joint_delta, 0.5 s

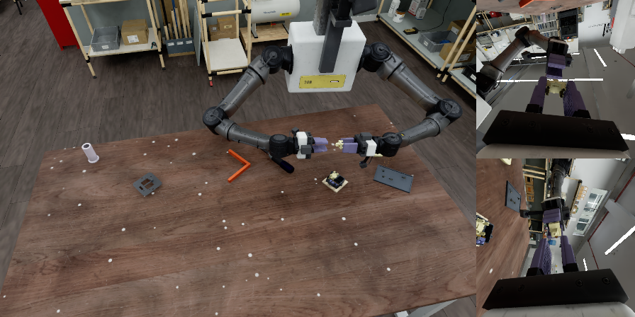R joints 52 47 -59 112 143 -35 -3, 469 -64 960, 0 100 0, -34 0 94, 20. L joints 66 44 -78 111 -21 26 73, 472 19 956, -1 -100 -1, 94 -2 34, 31. Torso joints 217. Base. Camera 1288 -386 1824, -66 -1 -75, 1 100 -2

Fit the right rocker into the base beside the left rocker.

R458545551525514467494500 L634491374477425532579469 T497 B500500500
